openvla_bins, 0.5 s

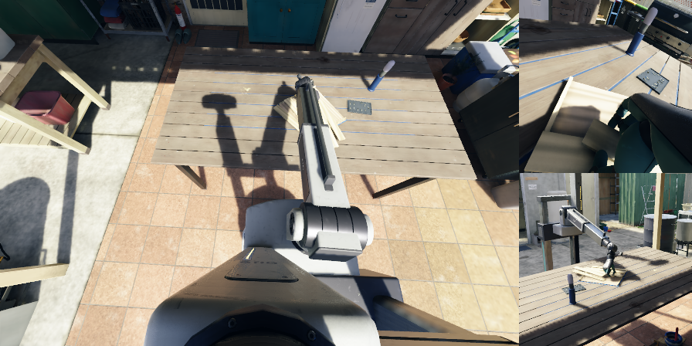R 308 -460 1107, -12 13 98, 98 -17 14, 15, tips 17 23 105, 17 73 105, 7 32 70, -8 29 64, -17 31 57. Base. Camera 884, 0 -36 -93

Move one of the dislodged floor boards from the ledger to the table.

121 97 140 162 121 134 1 128 128 128 128 128 128 128 128 128 128 128 128 128 128 128 128 128 128
